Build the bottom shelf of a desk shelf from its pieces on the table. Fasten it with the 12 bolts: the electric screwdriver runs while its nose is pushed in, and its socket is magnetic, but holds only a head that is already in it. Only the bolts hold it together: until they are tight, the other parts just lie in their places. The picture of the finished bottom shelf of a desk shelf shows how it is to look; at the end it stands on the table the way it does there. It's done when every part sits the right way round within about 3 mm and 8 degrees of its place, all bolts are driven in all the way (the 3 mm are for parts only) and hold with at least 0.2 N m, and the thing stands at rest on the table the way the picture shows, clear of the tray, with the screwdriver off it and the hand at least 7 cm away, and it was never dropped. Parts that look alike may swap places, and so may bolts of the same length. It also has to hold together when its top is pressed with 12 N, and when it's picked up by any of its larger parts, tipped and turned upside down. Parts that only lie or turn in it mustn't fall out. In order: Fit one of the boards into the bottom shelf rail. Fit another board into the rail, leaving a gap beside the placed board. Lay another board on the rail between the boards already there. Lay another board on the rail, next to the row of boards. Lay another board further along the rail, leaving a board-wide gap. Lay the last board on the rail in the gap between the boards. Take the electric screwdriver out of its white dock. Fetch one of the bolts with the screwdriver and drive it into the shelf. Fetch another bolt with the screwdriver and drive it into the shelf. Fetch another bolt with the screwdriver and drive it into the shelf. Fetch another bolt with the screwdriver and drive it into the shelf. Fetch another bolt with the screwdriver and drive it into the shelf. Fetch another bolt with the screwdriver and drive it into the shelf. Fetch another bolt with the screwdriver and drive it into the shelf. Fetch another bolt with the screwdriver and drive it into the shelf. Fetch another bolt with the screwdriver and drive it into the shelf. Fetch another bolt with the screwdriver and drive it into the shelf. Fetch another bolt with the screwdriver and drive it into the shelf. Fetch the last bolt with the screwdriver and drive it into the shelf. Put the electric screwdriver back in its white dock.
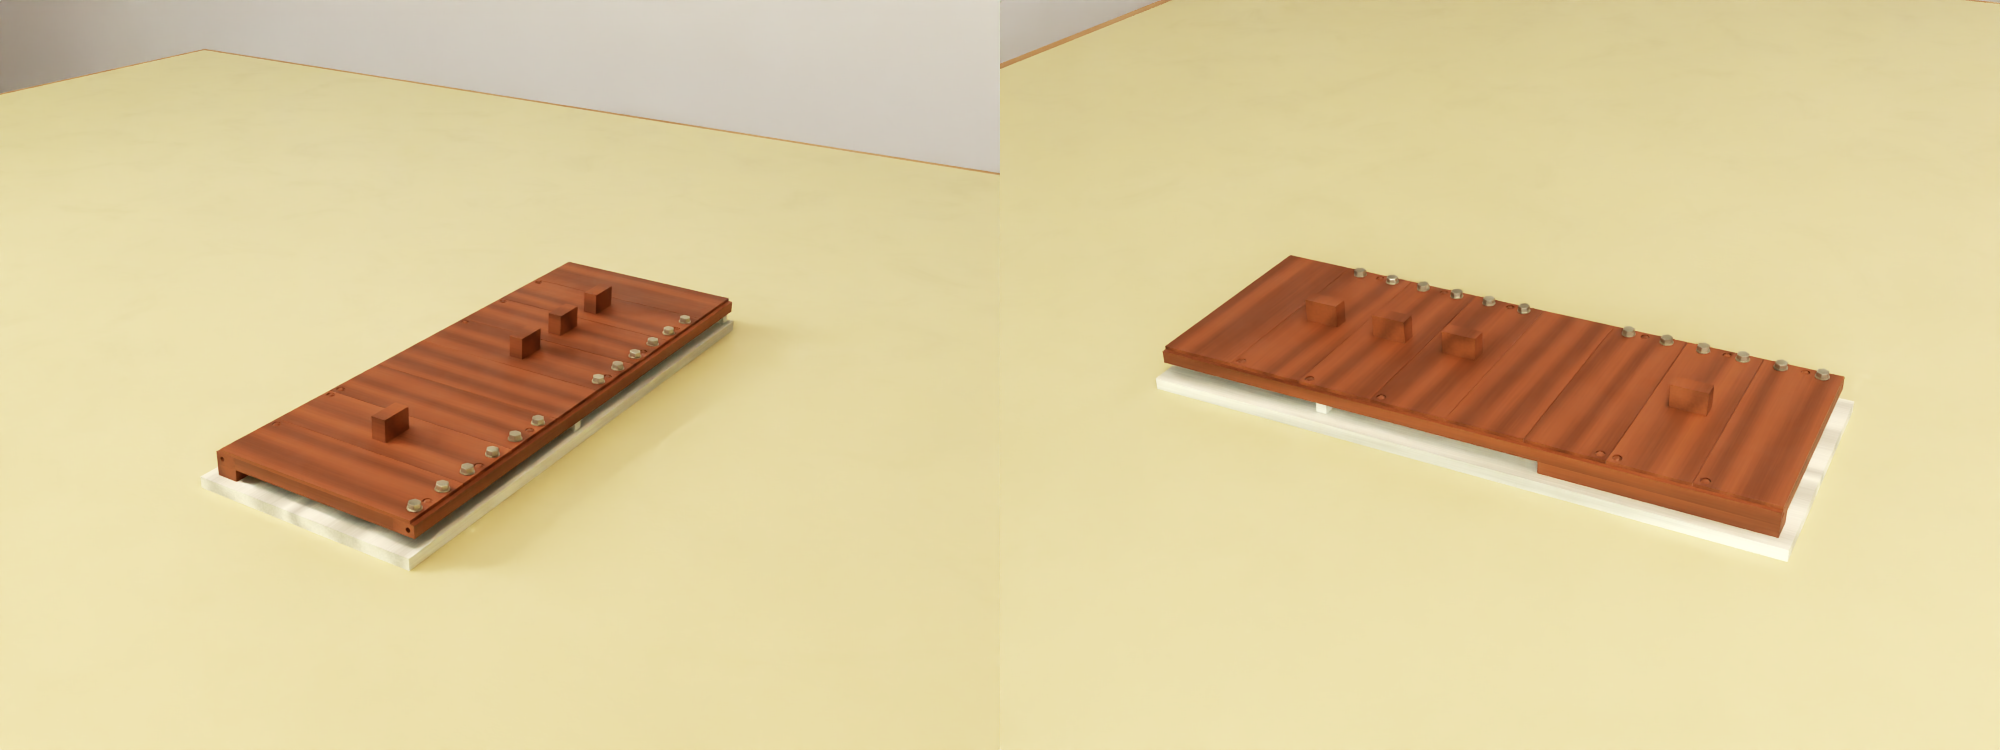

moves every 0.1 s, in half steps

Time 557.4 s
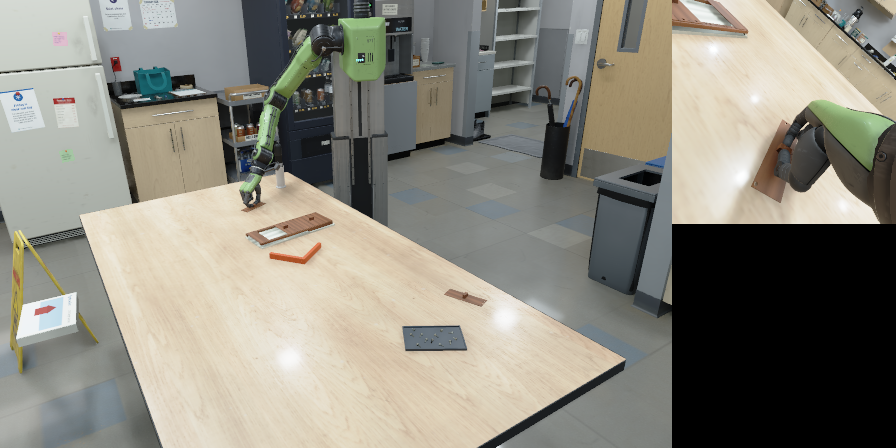C523 R404690758500600499440500420000t518538605i519557607m507544563r490542556e429592830

R500490500i500493497
R500486500
R503480500
R503474500t501507497
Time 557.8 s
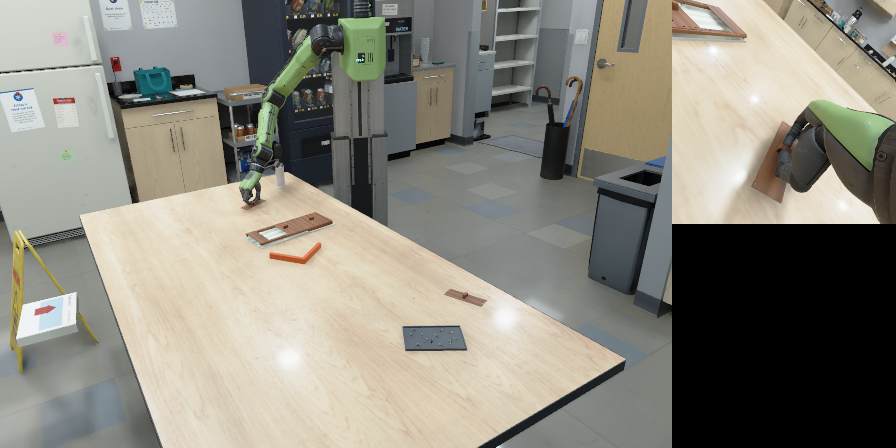C523 R404687758500600499440500420000t518538606i519557607m507545563r490543556e427589831

R500470500501500502500
R500476500
hold
hold
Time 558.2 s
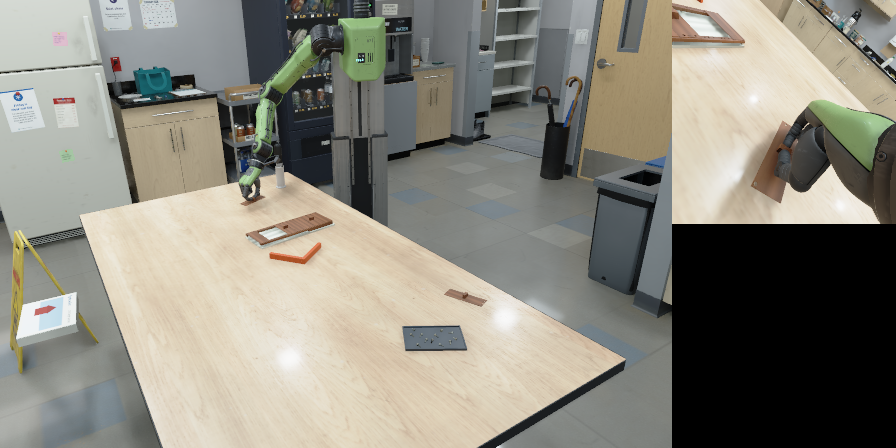C523 R404683758500600500440500420000t518538606i518557608m507545563r490543556e424586832

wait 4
Ri502493496
hold
hold
hold
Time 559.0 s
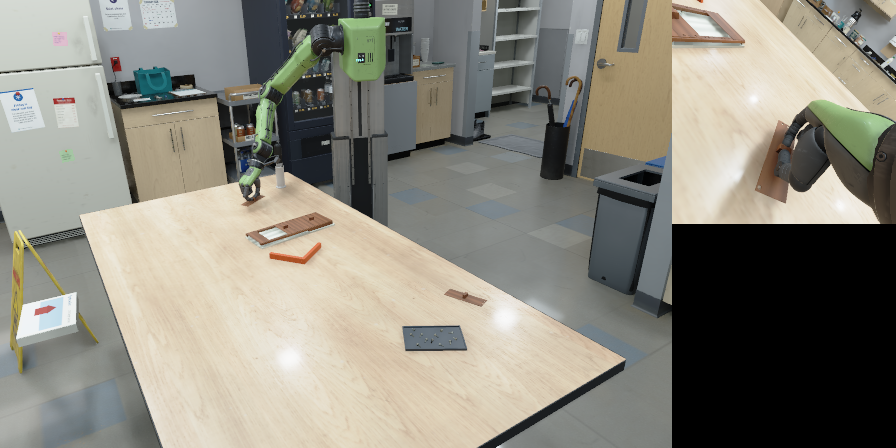C523 R404683758500600500440500420000t518538606i520557608m507545563r490543556e424586832

hold
Rt501506497
hold
hold
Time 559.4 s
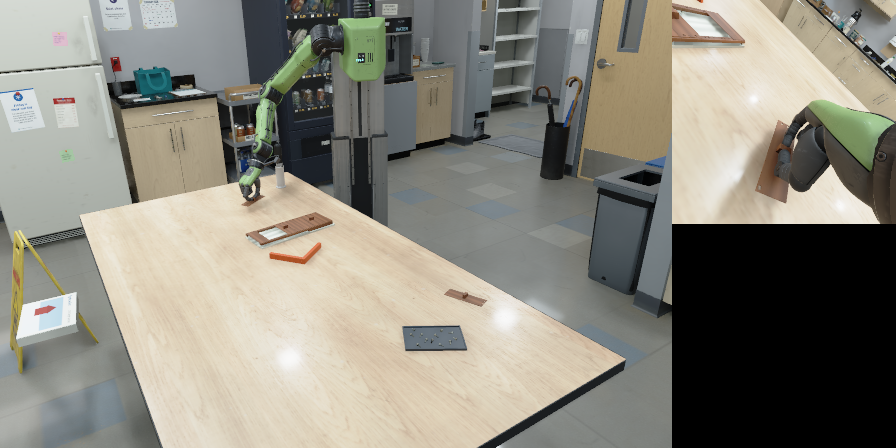C523 R404683758500600500440500420000t518538606i520557608m507545563r490543556e424586832

hold
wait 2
Ri500493495
hold
hold
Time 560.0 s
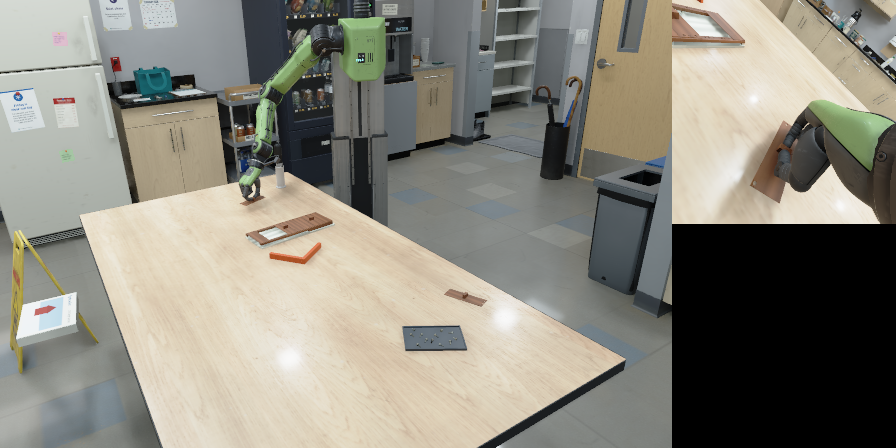C523 R404683758500600500440500420000t518538606i519557607m507545563r490543556e424586832

hold
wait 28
R500496500
R500488500
R500478500
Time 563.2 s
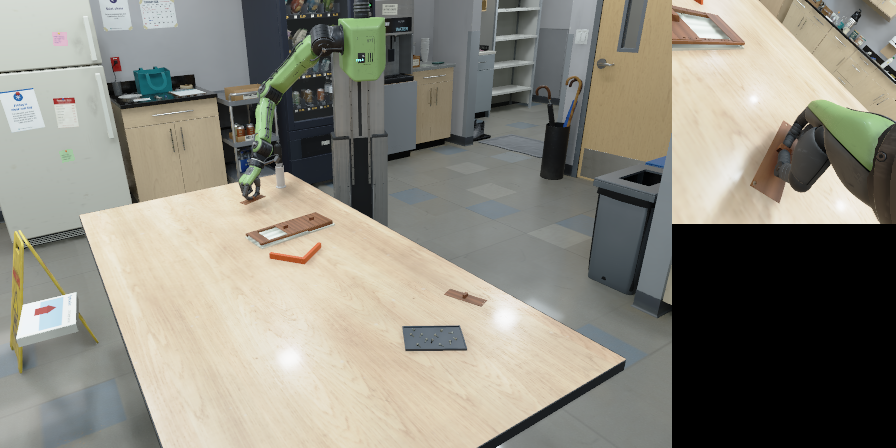C523 R404682758500600500440500420000t518538606i519557607m507545563r490543556e423585832

R500470500
R499470498500502500500
R491482492500510500500
R485496484498520501500
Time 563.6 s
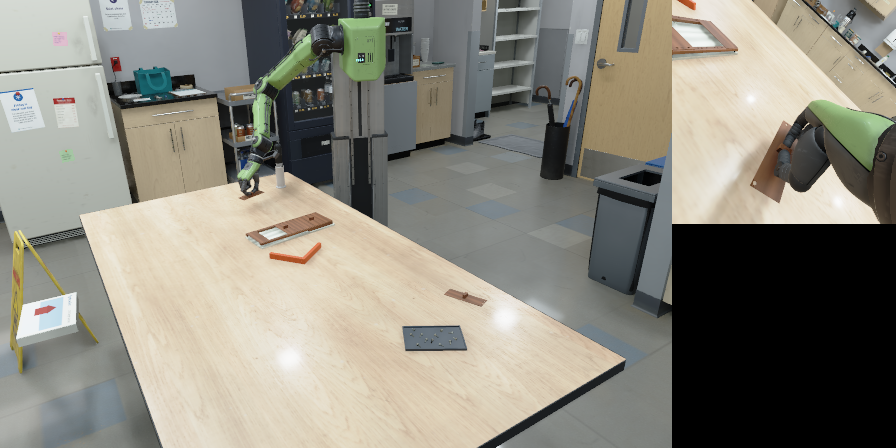C523 R403677756499600499436499423000t518538606i519557607m507545563r490543556e420580832

R476500476500530503500
R471498472498536504500
R469496471498538504500
R469496471498538504500
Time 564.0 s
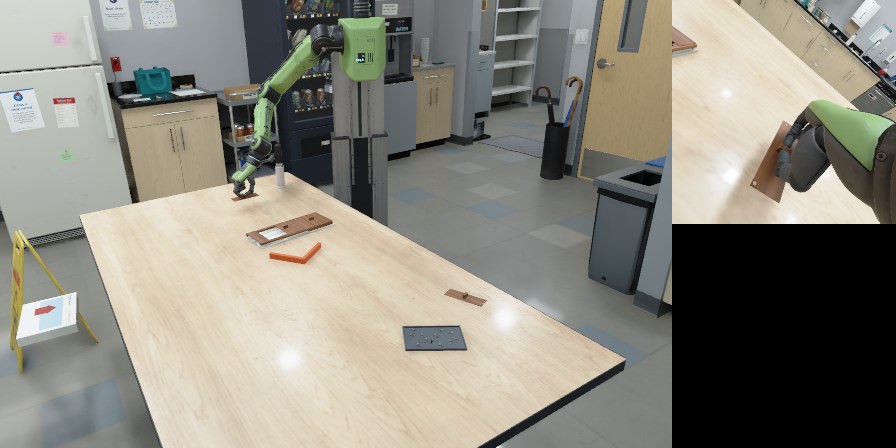C523 R398677752497600498421497439000t518538606i519557607m507545563r490543556e422585827

R471494469498536504500
R472490471498536504500
R474488472498538504500
R473488475498538504500
